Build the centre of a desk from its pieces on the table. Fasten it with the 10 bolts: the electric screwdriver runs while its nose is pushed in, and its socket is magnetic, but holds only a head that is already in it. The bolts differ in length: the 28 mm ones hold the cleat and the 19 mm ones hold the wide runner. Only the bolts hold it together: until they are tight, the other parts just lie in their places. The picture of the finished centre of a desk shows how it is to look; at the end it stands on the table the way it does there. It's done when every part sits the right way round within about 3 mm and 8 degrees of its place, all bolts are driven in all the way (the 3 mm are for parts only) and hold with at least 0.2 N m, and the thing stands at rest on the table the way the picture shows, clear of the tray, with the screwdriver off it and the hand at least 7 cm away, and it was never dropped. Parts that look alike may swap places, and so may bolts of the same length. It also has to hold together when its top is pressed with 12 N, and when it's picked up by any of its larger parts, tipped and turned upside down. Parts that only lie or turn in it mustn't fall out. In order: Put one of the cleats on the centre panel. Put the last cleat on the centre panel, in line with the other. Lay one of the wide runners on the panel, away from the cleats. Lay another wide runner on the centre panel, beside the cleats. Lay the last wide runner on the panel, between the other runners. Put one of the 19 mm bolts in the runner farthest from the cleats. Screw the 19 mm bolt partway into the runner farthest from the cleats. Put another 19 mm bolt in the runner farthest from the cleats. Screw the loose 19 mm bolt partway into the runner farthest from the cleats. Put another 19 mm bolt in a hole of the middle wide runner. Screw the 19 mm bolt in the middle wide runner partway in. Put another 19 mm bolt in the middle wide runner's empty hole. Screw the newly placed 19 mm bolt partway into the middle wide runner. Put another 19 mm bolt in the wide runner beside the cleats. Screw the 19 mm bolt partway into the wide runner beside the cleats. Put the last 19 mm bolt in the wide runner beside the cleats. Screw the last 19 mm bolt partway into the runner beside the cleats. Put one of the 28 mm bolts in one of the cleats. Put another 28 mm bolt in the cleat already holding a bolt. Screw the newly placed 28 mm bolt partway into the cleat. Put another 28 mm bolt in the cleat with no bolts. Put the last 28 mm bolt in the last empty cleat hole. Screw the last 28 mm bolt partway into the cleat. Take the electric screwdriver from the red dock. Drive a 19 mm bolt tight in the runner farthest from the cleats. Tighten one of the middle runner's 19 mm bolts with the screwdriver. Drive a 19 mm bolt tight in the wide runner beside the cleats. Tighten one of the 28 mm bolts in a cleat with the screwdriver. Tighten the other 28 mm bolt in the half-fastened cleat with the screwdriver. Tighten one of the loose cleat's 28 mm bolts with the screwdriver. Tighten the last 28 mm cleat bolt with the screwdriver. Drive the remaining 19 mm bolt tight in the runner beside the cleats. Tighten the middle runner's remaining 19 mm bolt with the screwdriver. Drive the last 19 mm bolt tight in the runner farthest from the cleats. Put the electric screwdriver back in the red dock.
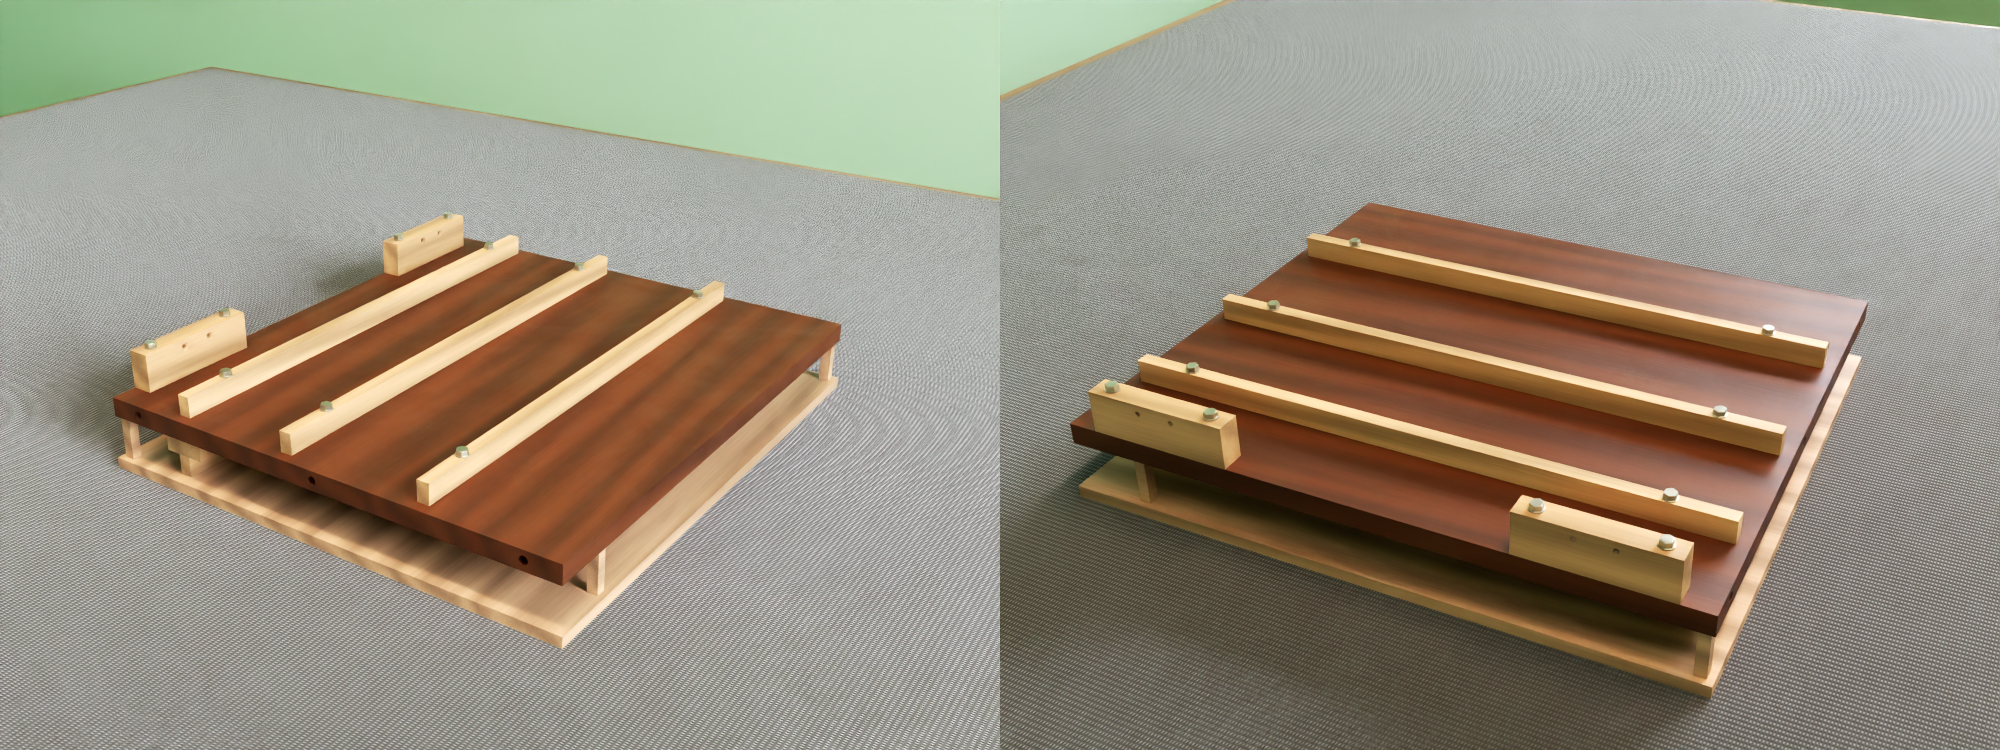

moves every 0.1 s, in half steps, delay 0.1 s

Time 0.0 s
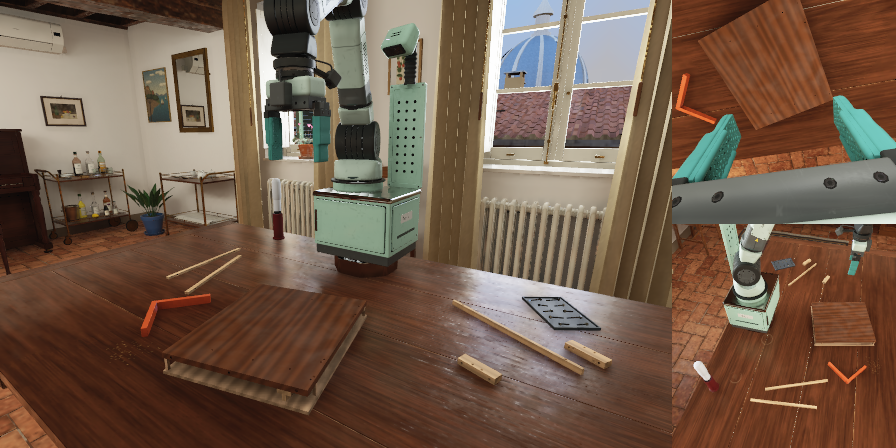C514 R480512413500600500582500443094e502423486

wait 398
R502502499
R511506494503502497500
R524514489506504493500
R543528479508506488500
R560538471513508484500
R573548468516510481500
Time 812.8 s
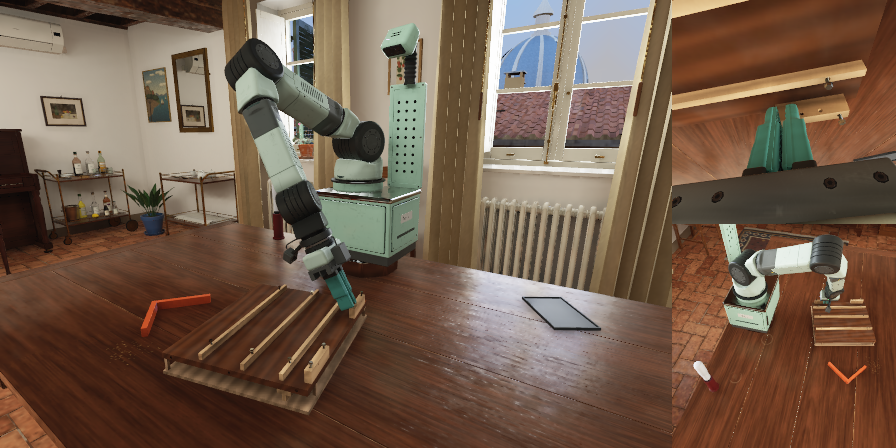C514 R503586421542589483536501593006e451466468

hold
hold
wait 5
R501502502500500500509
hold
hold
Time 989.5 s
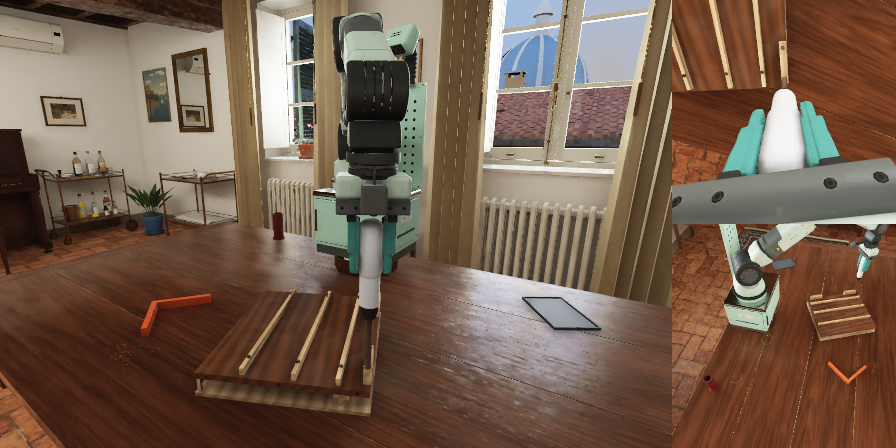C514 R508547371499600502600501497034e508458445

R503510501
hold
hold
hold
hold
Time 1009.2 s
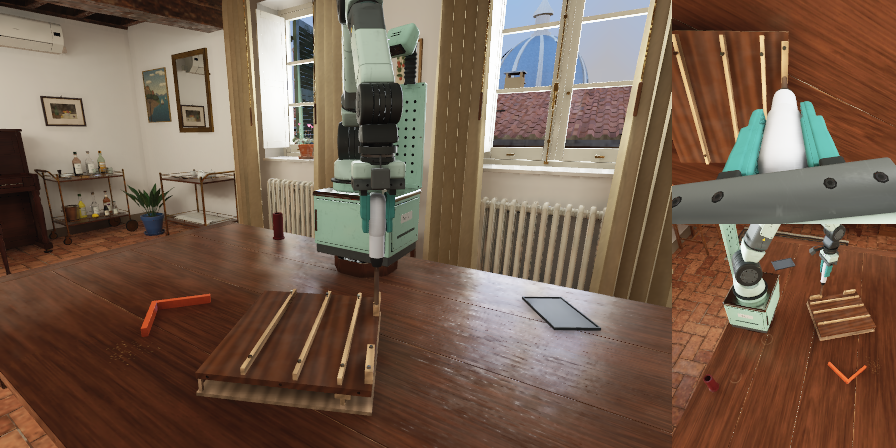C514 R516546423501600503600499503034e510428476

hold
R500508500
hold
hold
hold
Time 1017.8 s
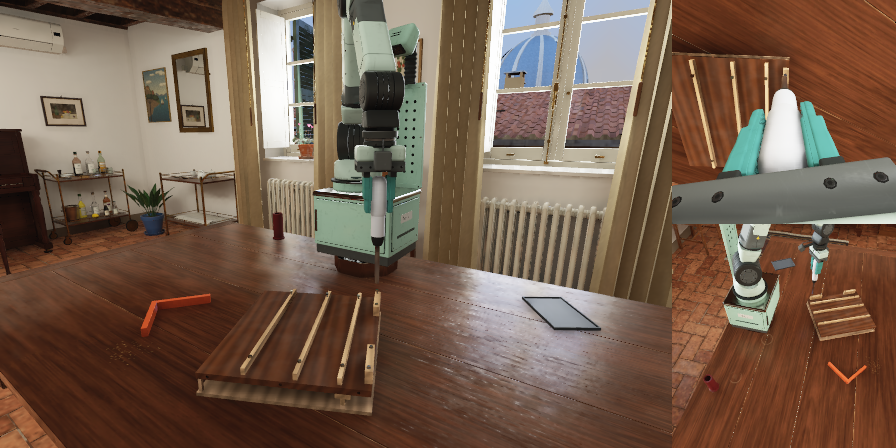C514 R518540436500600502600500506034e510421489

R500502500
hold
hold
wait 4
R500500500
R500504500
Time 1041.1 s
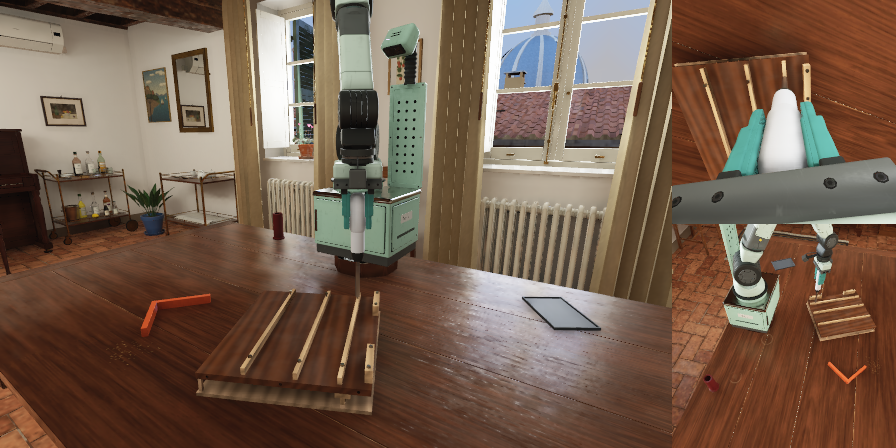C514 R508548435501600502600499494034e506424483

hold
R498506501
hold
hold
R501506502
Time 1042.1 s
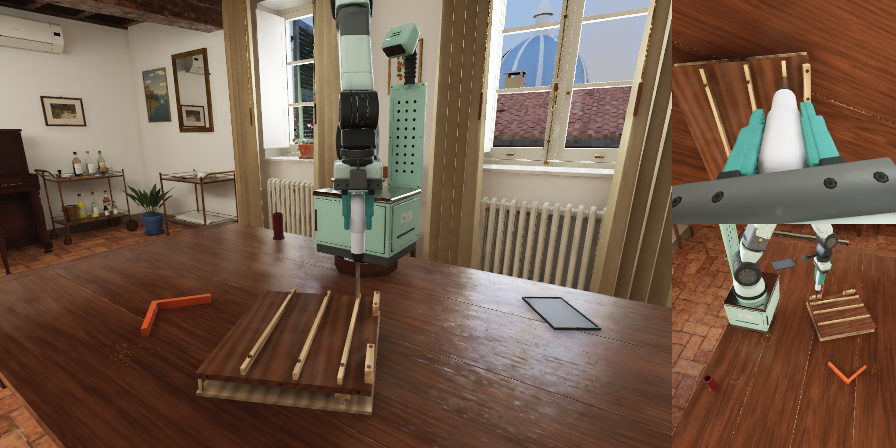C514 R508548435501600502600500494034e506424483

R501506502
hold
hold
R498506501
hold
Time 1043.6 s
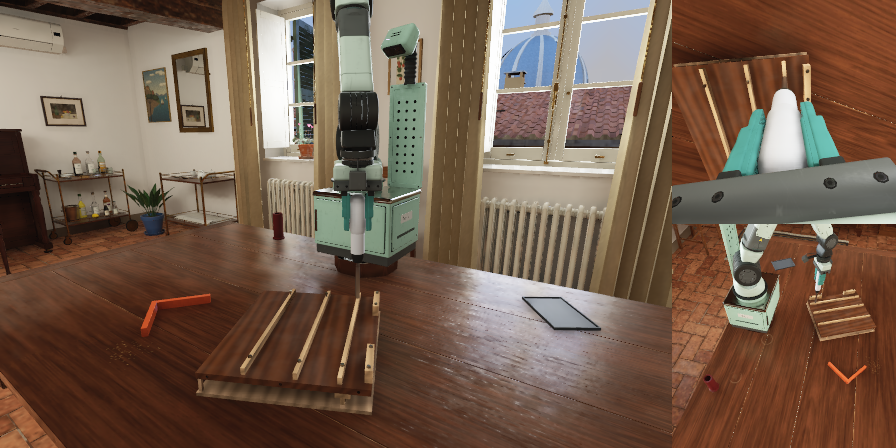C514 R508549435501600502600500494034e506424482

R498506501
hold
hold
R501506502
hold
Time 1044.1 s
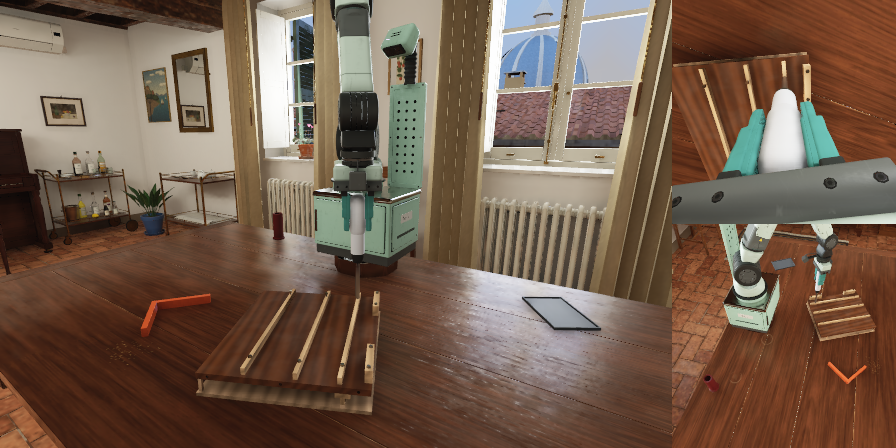C514 R508549435501600502600500494034e506424482

hold
R498506501
hold
hold
hold
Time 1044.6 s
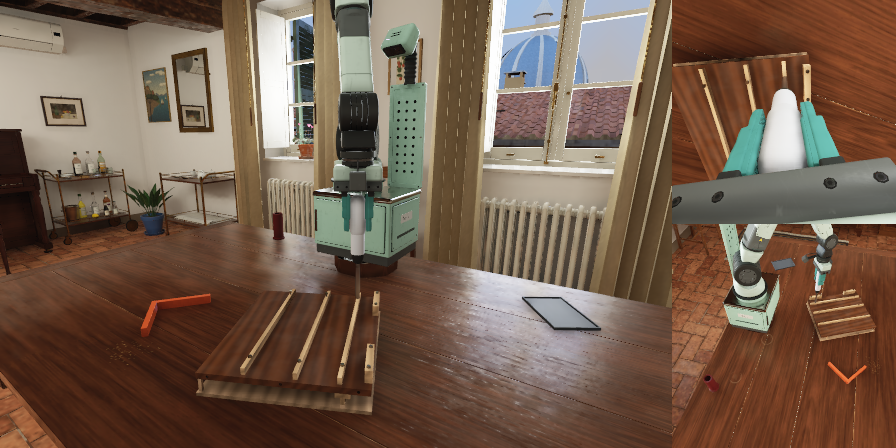C514 R508549435501600502600500494034e506424482

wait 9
R501500502
R501496502
R501494502
R498492501
R498490501
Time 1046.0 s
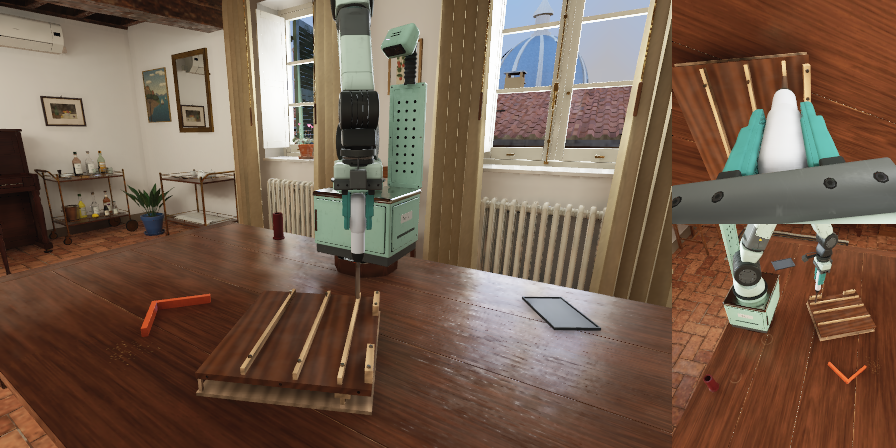C514 R508548435500600502600500494034e506424483

R500490500
hold
R500496500
R500496500
hold
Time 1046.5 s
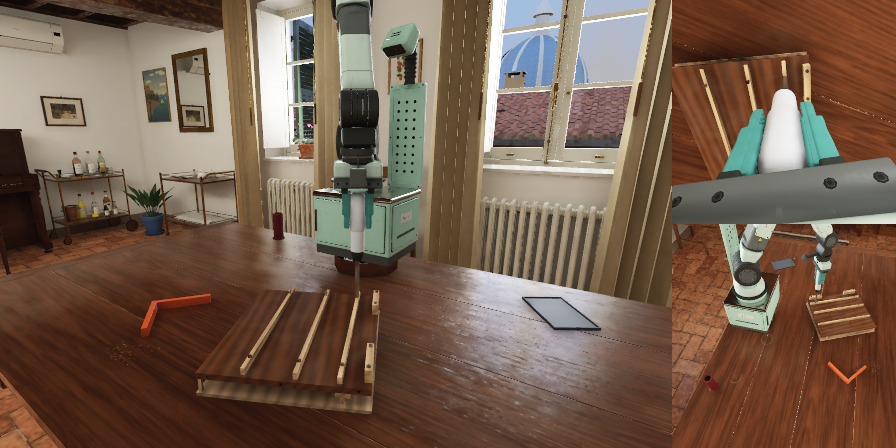C514 R508548435500600502600500494034e506424483

R500496500
hold
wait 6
R500496500
hold
R500494500
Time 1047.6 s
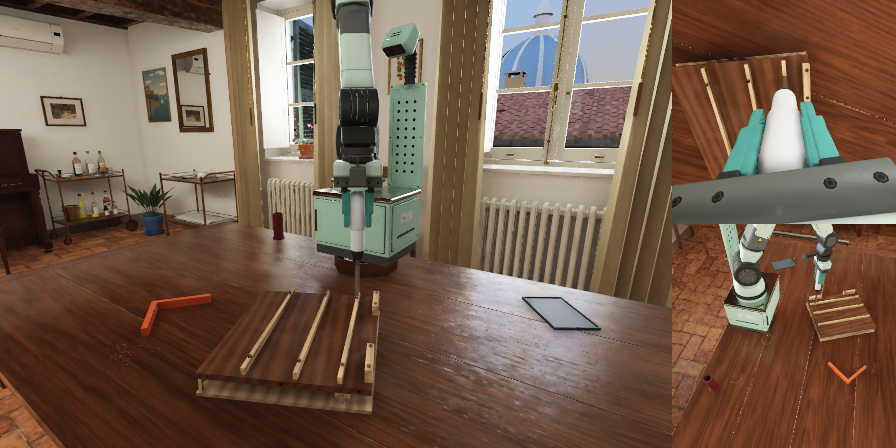C514 R508547435500600502600500494034e506424484

R500494500
R500494500
R500494500
hold
R499494498
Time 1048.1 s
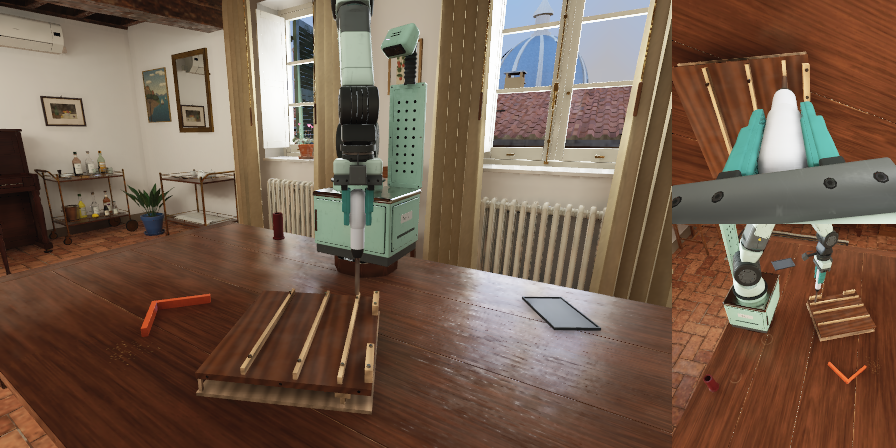C514 R508546435500600502600500494034e506423484

hold
R500494500
hold
hold
hold
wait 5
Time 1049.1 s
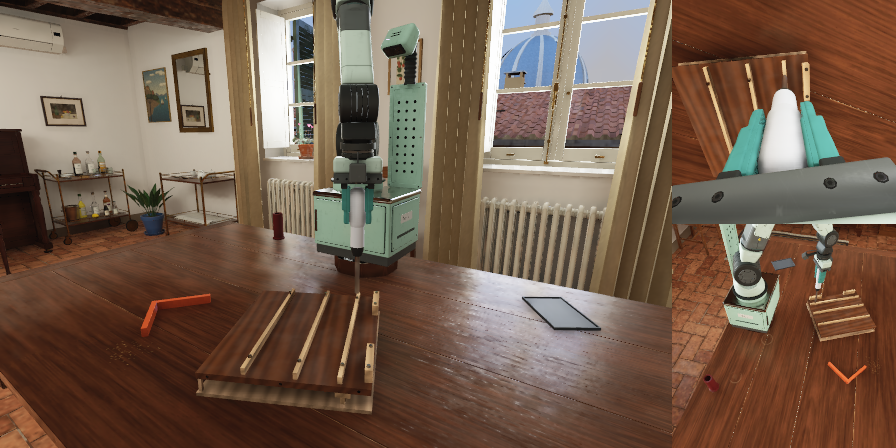C514 R508545435500600502600500494034e506423485

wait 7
R502494499
R499488498
R492480501500502500500
R482476503500506500500
R465476503500512500500
R449482507500518500500
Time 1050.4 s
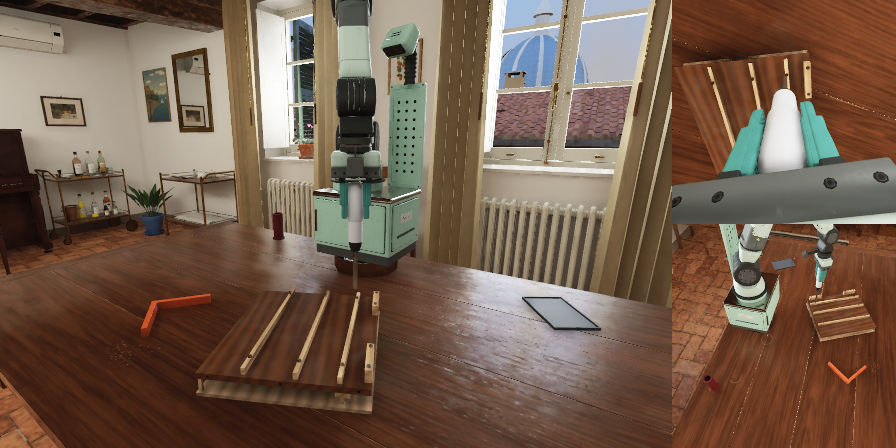C514 R506542436500600502600500492034e506422488

R439494508500520500500
R442502509500518500500
R458508507500514500500
R474510504500510500500
R488508502
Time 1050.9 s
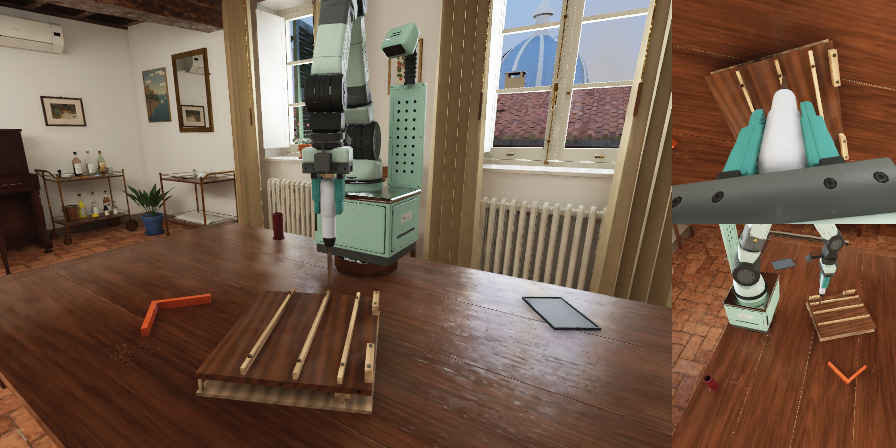C514 R492541438501600502597500476034e502421490

R498504501
hold
hold
R500498500
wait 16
R500500500
R500502500
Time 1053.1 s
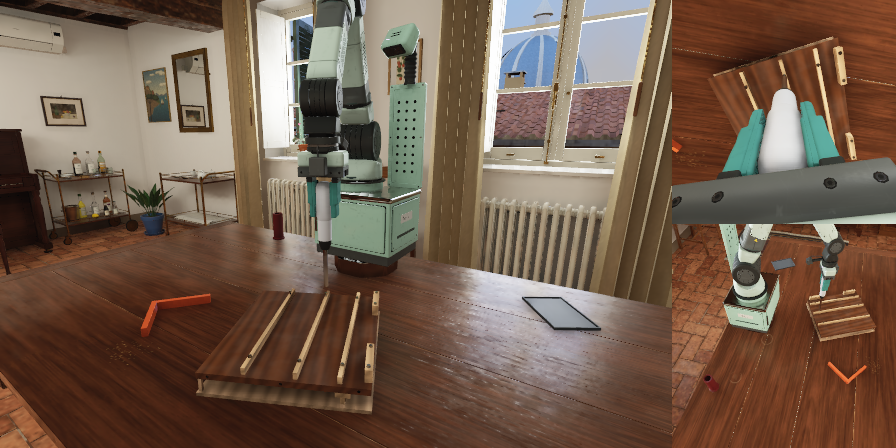C514 R490542438501600502597500474034e501422489

R498504501
hold
hold
hold
R500500500
hold
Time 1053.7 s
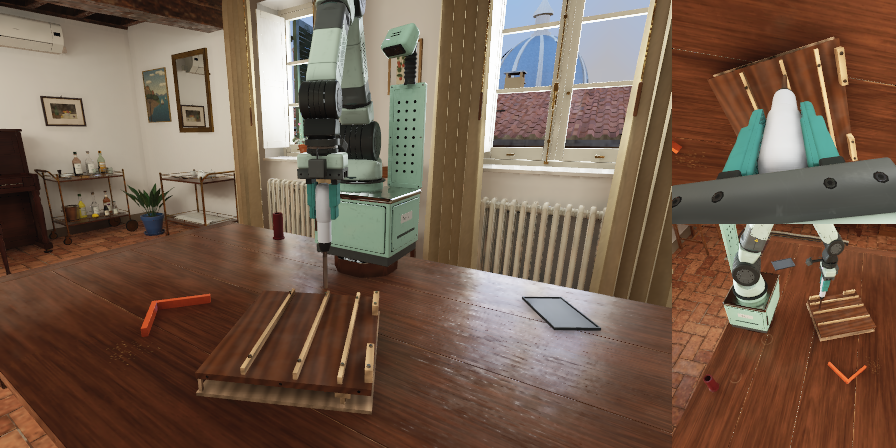C514 R490543438501600502597500474034e501422488

R500498500
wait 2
R500502500
R500506500
R500508500
R500508500
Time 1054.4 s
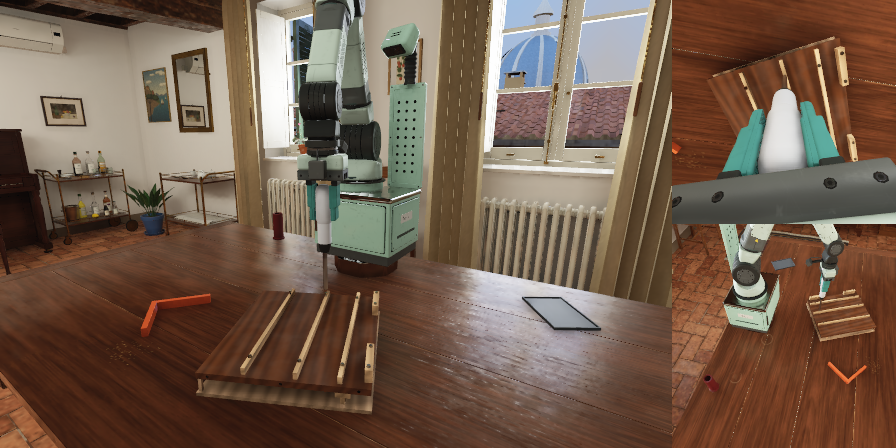C514 R490544438501600502597500474034e501422487

R500508500
R500506500
R500506500
R500506500
R500506500
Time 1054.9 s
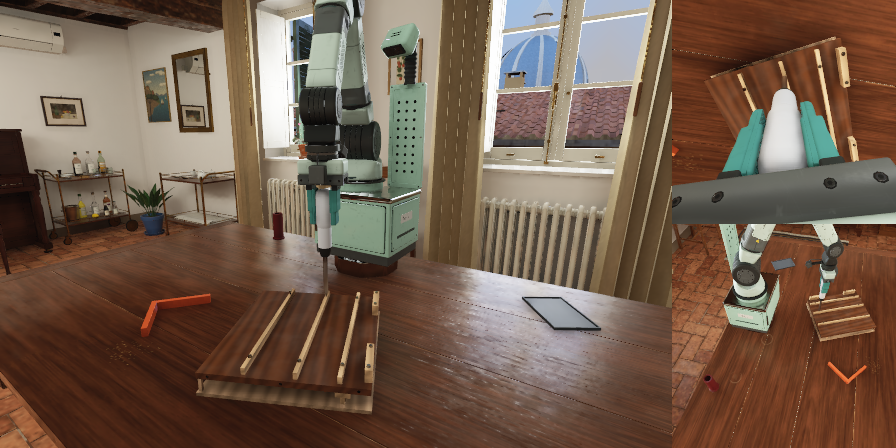C514 R490547438501600502597499474034e500423486

hold
hold
R500506500
hold
hold
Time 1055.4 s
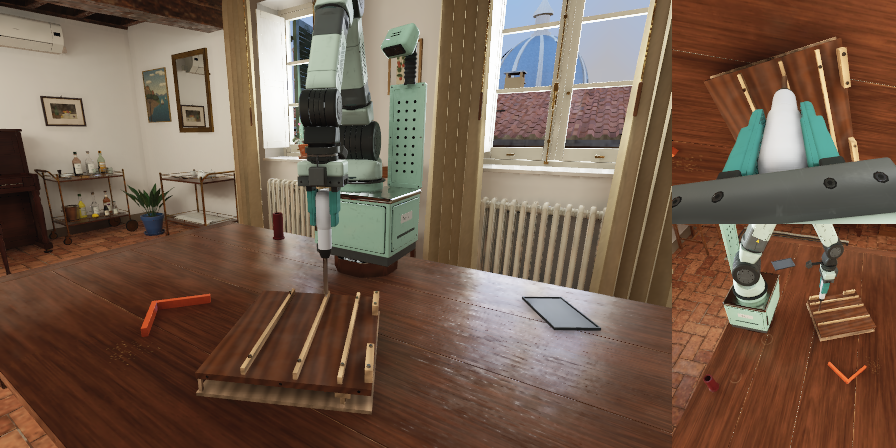C514 R490547438501600502597499474034e500424485

R498504501
R498506501
hold
hold
R500506500
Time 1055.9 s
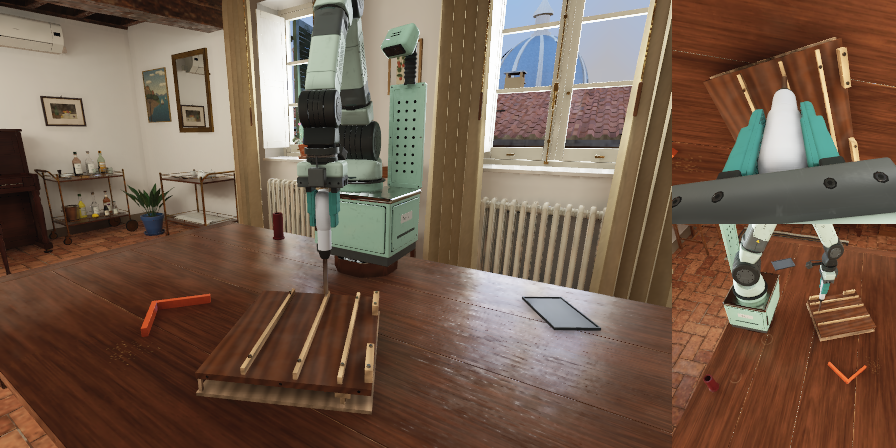C514 R490547438502600502597499474034e499424485

hold
hold
hold
hold
R501506502
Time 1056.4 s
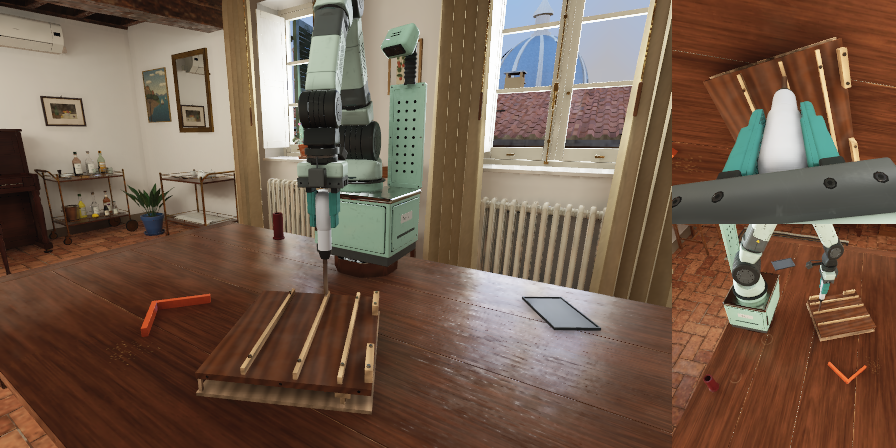C514 R490548438502600503597499475034e499424485

hold
R500506500
hold
hold
hold
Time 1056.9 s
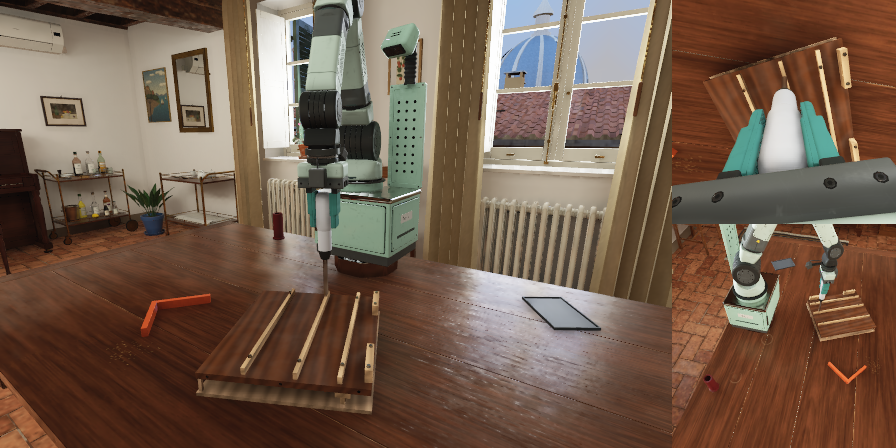C514 R490548438501600503597499475034e500424485

hold
R500506500
hold
R498506501
hold
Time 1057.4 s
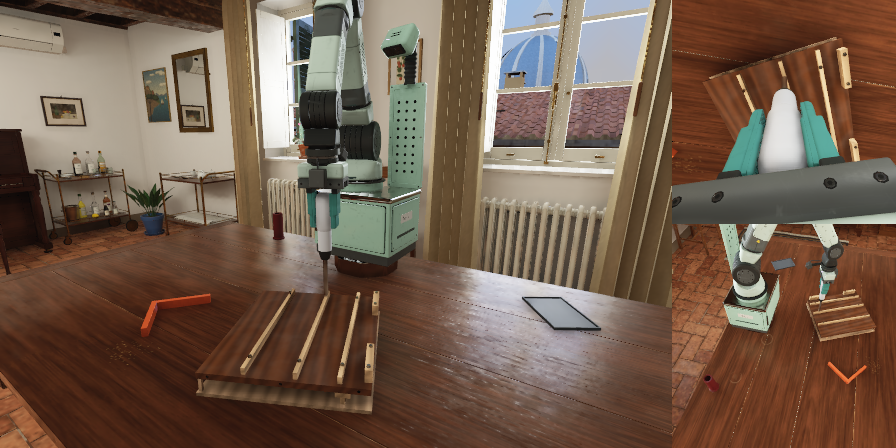C514 R490548438501600503597499475034e500424484

R501506502
hold
R500506500
hold
hold
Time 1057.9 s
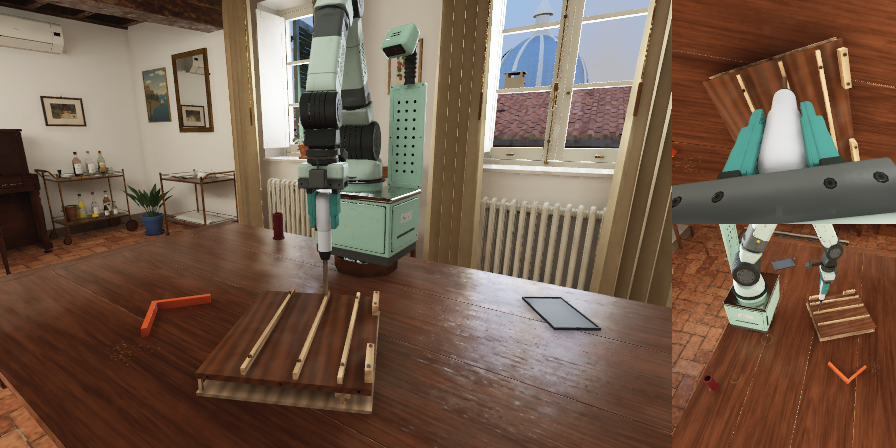C514 R490548438501600502597499475034e500424484

hold
hold
R500508500
hold
hold
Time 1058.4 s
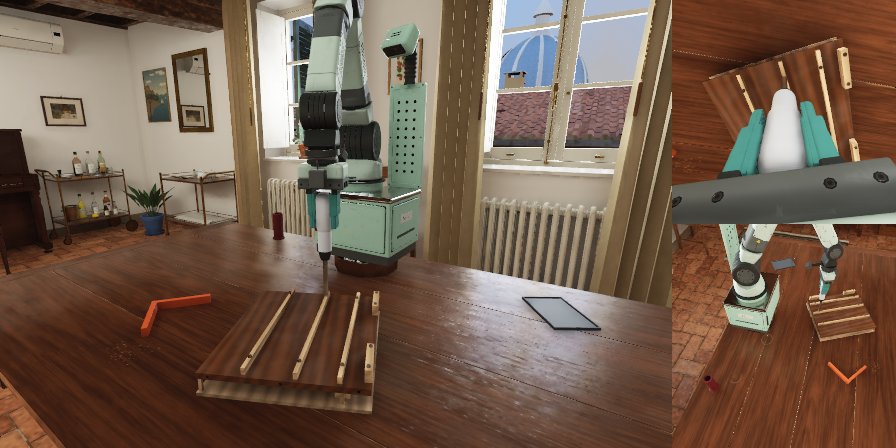C514 R490549438501600503597499475034e499424484

hold
hold
hold
hold
hold
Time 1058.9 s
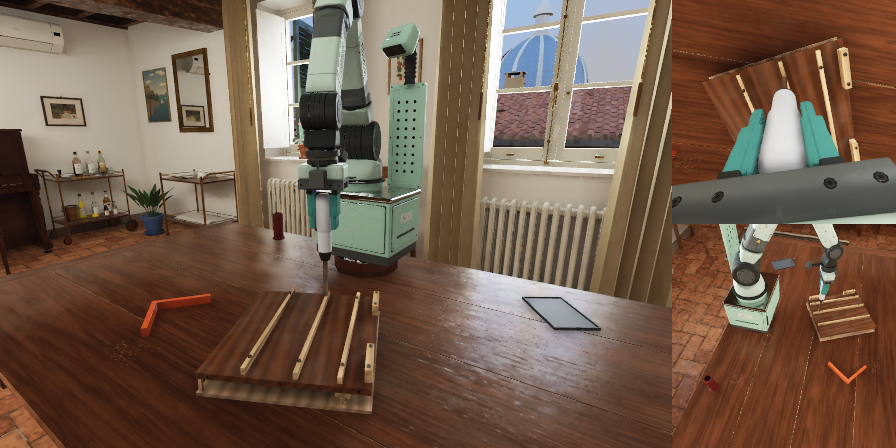C514 R490549438501600503597499475034e499424484

hold
hold
R498506501
hold
hold
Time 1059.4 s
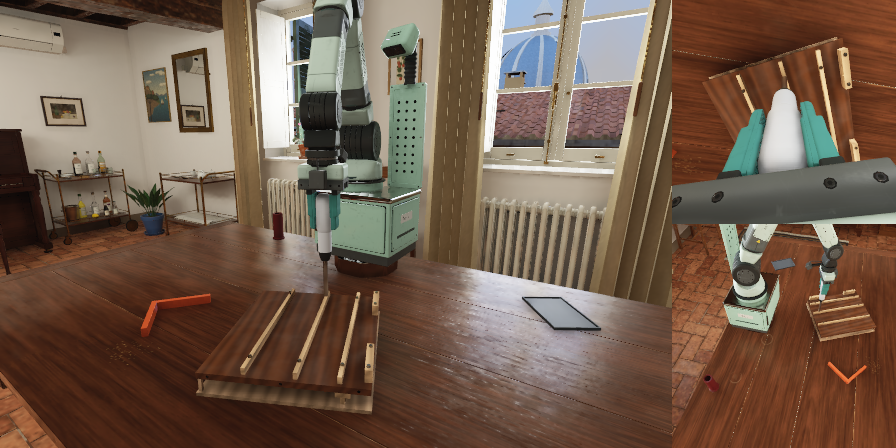C514 R490549438501600503597499475034e499424484

R501506502
hold
R500506500
hold
hold
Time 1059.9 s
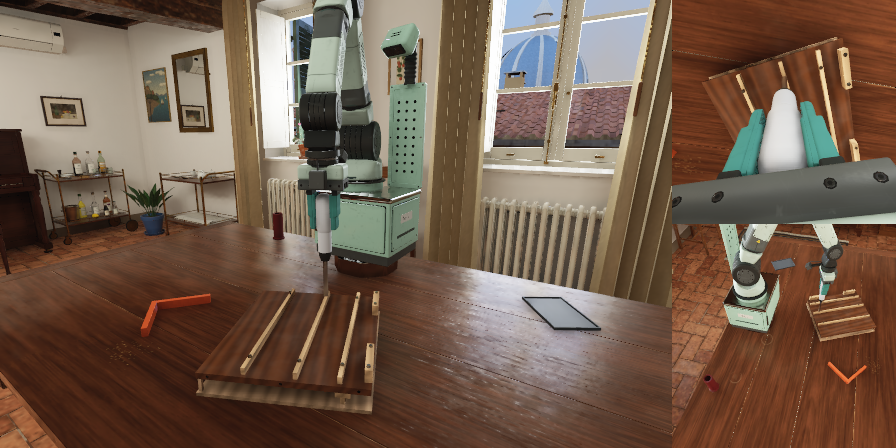C514 R490549438501600502597499475034e499424484

hold
hold
R500506500
hold
hold
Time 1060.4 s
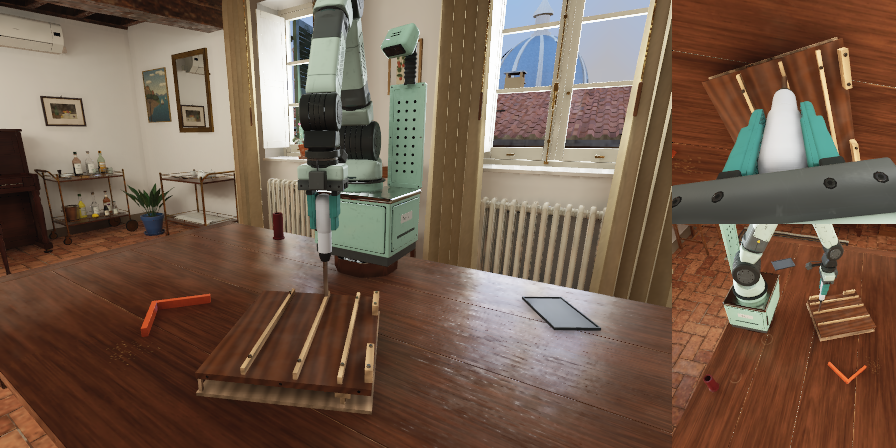C514 R490549438501600503597499475034e499424484

R498506501
hold
hold
hold
R500506500
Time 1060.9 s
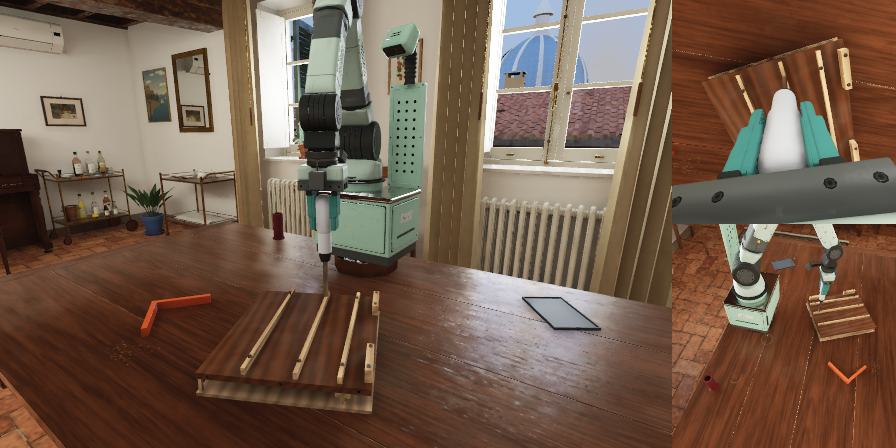C514 R490549438502600503597499475034e499424484

hold
hold
hold
hold
hold
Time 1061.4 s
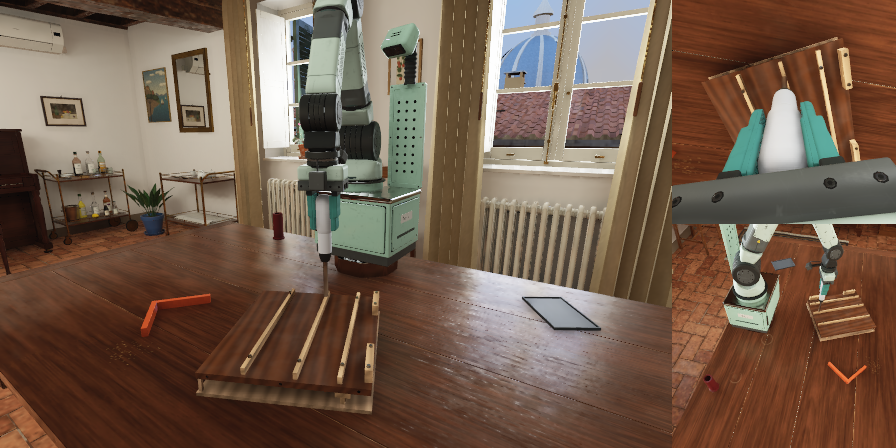C514 R490549438501600503597499475034e499424483

hold
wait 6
R498500501
R498494501
R500492500
R500492500
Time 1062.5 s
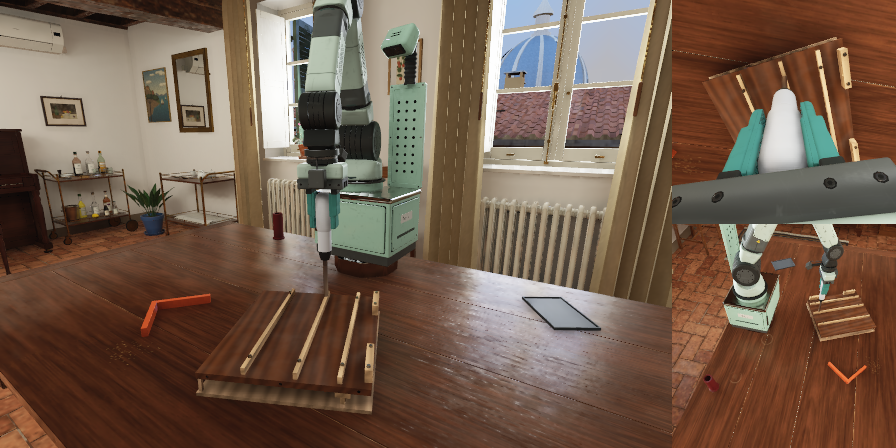C514 R490548438502600502597499475034e499424484

R500490500
hold
hold
R500496500
R500494500
R500494500
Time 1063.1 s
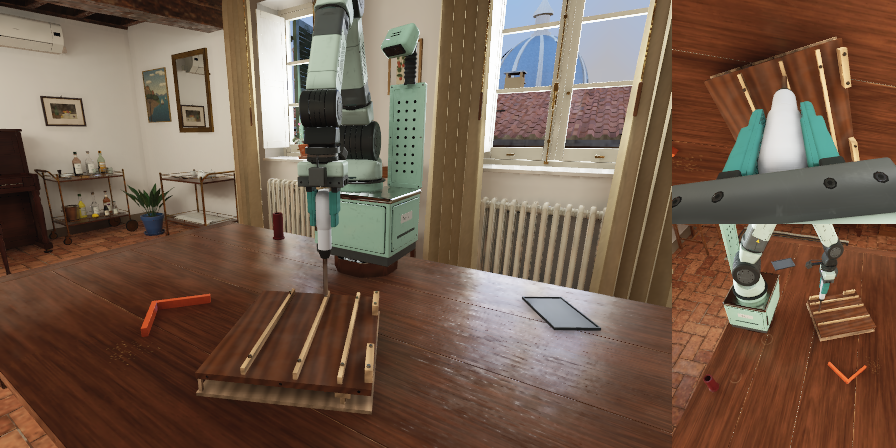C514 R490547438501600502597500475034e500424485

hold
R500496500
hold
hold
hold
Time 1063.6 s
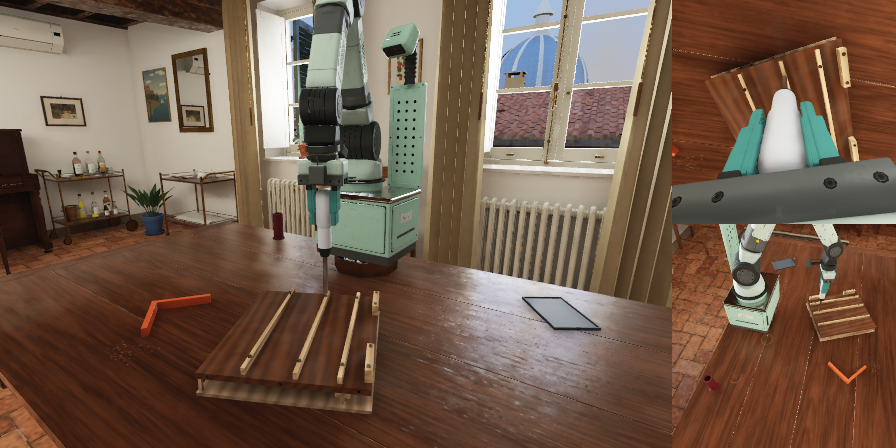C514 R490546438501600502597500474034e500423486

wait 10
R500494500
R500490500
R496482500
R490476502500502500500
R474472504500508500500
R453472505500516500500
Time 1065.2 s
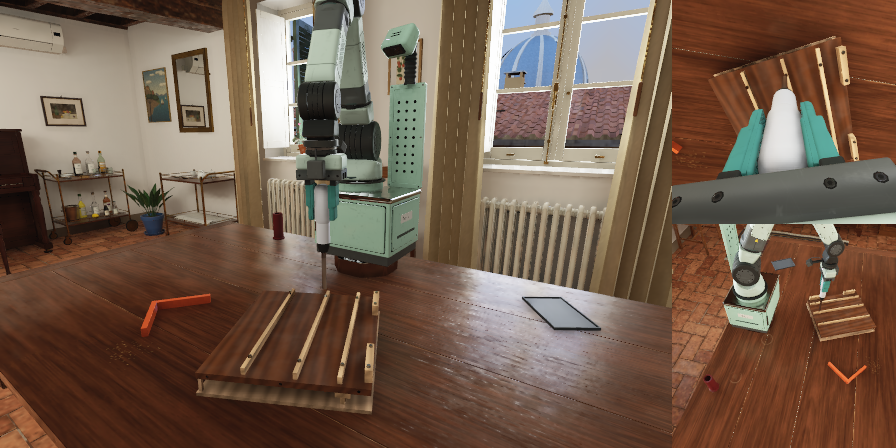C514 R489543438501600502597500474034e500422488

R437480509500522500500
R429494510500524500500
R437506509501520502500
R453512507501514502500
R474510504
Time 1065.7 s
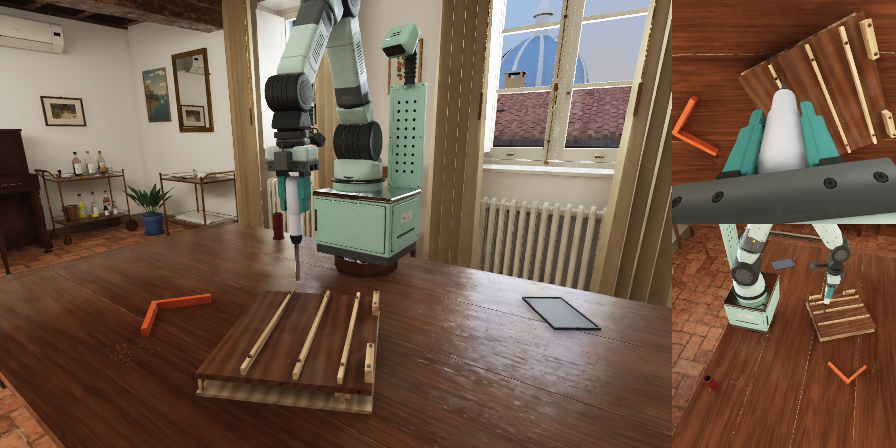C514 R474540441501600502590500457034e496422490

R492506501500502500500
R498504501
hold
hold
hold
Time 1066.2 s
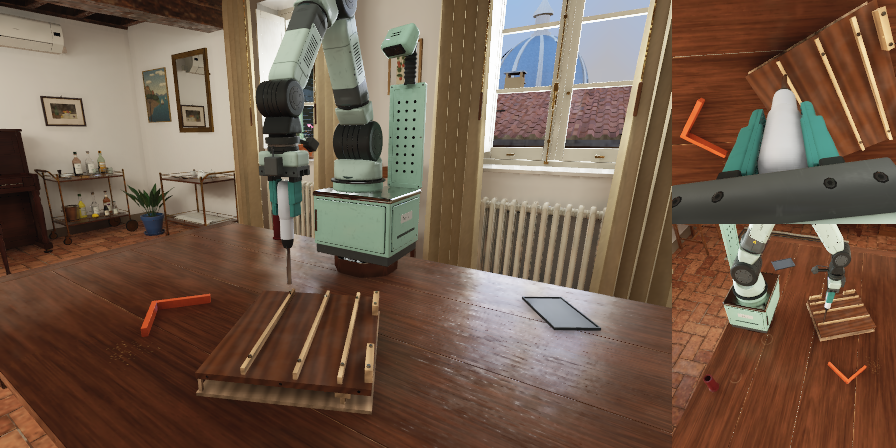C514 R470542441501600502589500454034e494423489

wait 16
R500500500
R500504500
R500508500
R500508500
R500506500
R500506500
